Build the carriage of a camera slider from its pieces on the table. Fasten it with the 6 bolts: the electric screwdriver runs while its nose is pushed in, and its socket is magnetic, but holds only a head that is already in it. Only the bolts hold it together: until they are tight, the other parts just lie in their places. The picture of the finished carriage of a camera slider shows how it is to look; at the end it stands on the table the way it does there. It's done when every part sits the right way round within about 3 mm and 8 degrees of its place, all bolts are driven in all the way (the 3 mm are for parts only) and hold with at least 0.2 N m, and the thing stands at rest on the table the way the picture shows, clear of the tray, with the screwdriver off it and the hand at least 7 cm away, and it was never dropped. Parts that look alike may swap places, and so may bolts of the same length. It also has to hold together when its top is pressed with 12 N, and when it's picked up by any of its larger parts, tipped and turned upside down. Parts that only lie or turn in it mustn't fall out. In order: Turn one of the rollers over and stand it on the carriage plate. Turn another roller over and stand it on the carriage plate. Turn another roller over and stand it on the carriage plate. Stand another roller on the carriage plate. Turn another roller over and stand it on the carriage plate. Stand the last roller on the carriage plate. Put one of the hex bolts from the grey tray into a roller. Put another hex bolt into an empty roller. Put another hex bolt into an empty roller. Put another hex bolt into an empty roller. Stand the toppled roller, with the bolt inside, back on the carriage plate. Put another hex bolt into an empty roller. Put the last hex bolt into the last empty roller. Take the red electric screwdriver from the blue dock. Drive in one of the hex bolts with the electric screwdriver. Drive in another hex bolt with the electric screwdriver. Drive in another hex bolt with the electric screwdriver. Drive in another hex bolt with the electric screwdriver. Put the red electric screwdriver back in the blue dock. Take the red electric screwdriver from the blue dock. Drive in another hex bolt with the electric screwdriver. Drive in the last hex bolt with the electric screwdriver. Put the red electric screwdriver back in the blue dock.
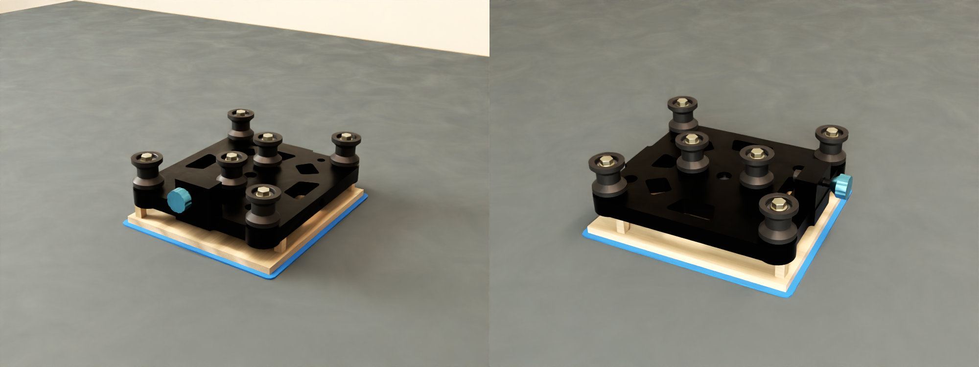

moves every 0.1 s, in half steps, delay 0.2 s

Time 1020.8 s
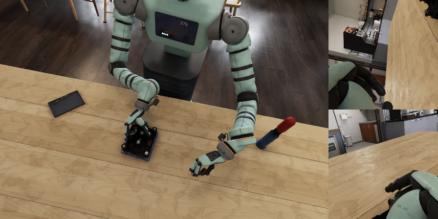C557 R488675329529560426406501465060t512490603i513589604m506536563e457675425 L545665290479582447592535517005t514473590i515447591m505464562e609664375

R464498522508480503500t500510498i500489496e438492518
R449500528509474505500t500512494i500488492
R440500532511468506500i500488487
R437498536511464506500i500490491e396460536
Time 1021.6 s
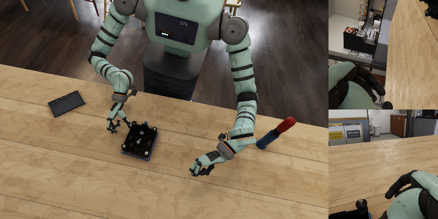C557 R472676338545570444421501438030t513509607i513567592m506536563e428667436 L545665290479582447592535517005t514473590i515447591m505464562e609664375

R434500535511464511500t501511495i501495500e423418539
R434500535509464511500t501511497i501496500
R436498534507464512500t501510499
R436500534507464512500t501509500i500498500
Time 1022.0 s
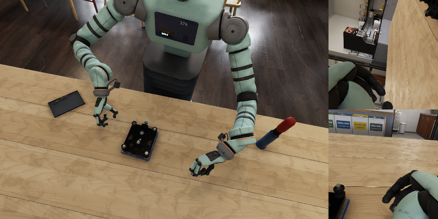C557 R458677346551578463441501419023t513511592i514557591m506536563e410653446 L545665290479582447592535517005t514473590i515447591m505464562e609664375

R437500536505466513500t500504500i500498499
R437498536504466514500t500504498i501491496m500500498
R436500534504464514500t501512494i503484492m500500497
R438500533504464514500t502519490i504482488
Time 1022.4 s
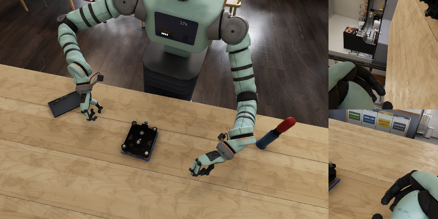C557 R443677355550585483467501406008t515524591i515553591m506536563e400636454 L545665290479582447592535517005t514473590i515447591m505464562e609664375

R441500534504464514500t500497502i499508504m500500502
R441500536502464514500t500494504m500500502
R442500538499464513500
R442500538497464514500
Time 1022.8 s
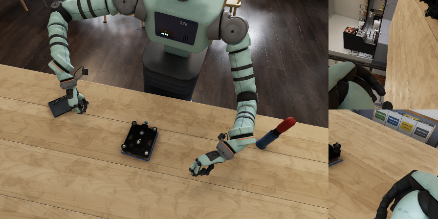C557 R431678361545589496490501401000t515532586i517542586m506536560e397626458 L545665290479582447592535517005t514473590i515447591m505464562e609664375

R442500538497464514500i499501501
R444502537497464514500
R444502537497464514500
R443502540496464515500
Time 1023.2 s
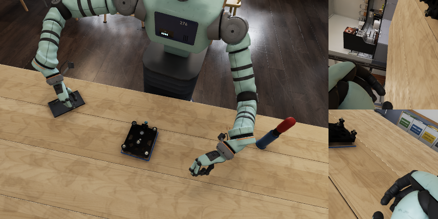C557 R417679369535593506516500401006t515526590i515552591m506536562e397625463 L545665290479582447592535517005t514473590i515447591m505464562e609664375

R442502538496464515500
R442502538495466513500
R444500537495466513500
R449500533494470511500
